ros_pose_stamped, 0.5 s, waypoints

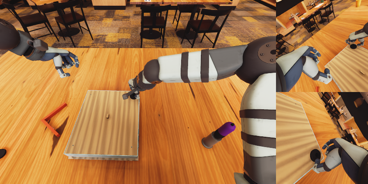R 512 21 96, 0 0 -100, 91 41 0, 24, tips 13 15 92, 14 65 92, 5 37 59, -8 34 53. L 482 241 260, -18 -35 -92, -98 16 13, 31, tips 13 -9 91, 13 -69 91, 5 -37 62, -8 -34 55. Base. Head 0 50. Camera 131 2 562, 64 0 -77, 0 -100 0
right_pose: {position: {x: 0.5117, y: 0.0209, z: 0.0955}, orientation: {x: -0.545, y: -0.839, z: 0.001, w: 0.002}}
right_gripper: {position: 0.0241}
right_thumb: {thumb_x: 0.0127, thumb_y: 0.0146, thumb_z: 0.0922}
right_index: {index_x: 0.0142, index_y: 0.0652, index_z: 0.0922}
right_middle: {middle_x: 0.0050, middle_y: 0.0374, middle_z: 0.0594}
right_ring: {ring_x: -0.0082, ring_y: 0.0344, ring_z: 0.0533}
left_pose: {position: {x: 0.4818, y: 0.2411, z: 0.2597}, orientation: {x: 0.643, y: -0.740, z: 0.074, w: 0.184}}
left_gripper: {position: 0.0312}
left_thumb: {thumb_x: 0.0126, thumb_y: -0.0093, thumb_z: 0.0908}
left_index: {index_x: 0.0128, index_y: -0.0694, index_z: 0.0911}
left_middle: {middle_x: 0.0050, middle_y: -0.0368, middle_z: 0.0623}
left_ring: {ring_x: -0.0083, ring_y: -0.0342, ring_z: 0.0552}
base: {forward: 0.0000, left: 0.0000, turn_left: 0.000}
head: {pan: -0.001, tilt: 0.872}

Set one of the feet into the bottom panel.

right_pose: {position: {x: 0.5093, y: 0.0207, z: 0.0993}, orientation: {x: -0.545, y: -0.839, z: 0.001, w: 0.002}}
right_gripper: {position: 0.0312}
right_thumb: {thumb_x: 0.0132, thumb_y: 0.0090, thumb_z: 0.0905}
right_index: {index_x: 0.0129, index_y: 0.0693, index_z: 0.0913}
right_middle: {middle_x: 0.0050, middle_y: 0.0368, middle_z: 0.0623}
right_ring: {ring_x: -0.0082, ring_y: 0.0340, ring_z: 0.0551}
left_pose: {position: {x: 0.4760, y: 0.2632, z: 0.2630}, orientation: {x: 0.619, y: -0.785, z: 0.014, w: 0.041}}
left_gripper: {position: 0.0314}
left_thumb: {thumb_x: 0.0118, thumb_y: -0.0089, thumb_z: 0.0905}
left_index: {index_x: 0.0124, index_y: -0.0689, index_z: 0.0911}
left_middle: {middle_x: 0.0050, middle_y: -0.0369, middle_z: 0.0617}
left_ring: {ring_x: -0.0084, ring_y: -0.0342, ring_z: 0.0553}
base: {forward: -0.0001, left: -0.0005, turn_left: 0.001}
